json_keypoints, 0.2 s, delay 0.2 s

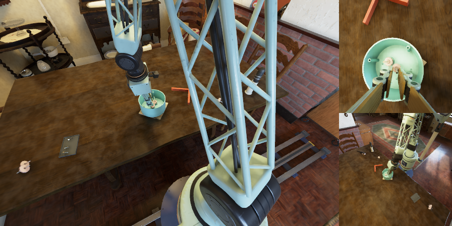R 590 65 84, 18 -17 -97, -95 23 -21, 16. Base. Camera 49 180 670, 56 -25 -79, -41 -91 0
{"arm": {"points": [568.8, 85.6, 200.1, 607.2, 61.3, 87.6, 572.9, 69.4, 80.0]}, "base": [0.0, 0.0, 0.000]}

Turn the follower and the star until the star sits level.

{"arm": {"points": [564.5, 84.7, 200.0, 605.0, 62.1, 87.9, 571.5, 70.2, 79.7]}}
